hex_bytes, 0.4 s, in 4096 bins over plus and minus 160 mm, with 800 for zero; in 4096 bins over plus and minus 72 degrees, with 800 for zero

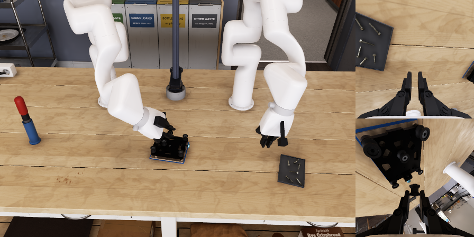R -43 800 913, 60 73 34, 19 -54 82, 21. L 329 811 868, -18 98 0, -98 -18 -5, 12. Camera 936, 0 63 78, 100 1 0

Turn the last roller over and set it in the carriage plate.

80B8398E276F8443B5E397D64017B18CB7E0A05DC1
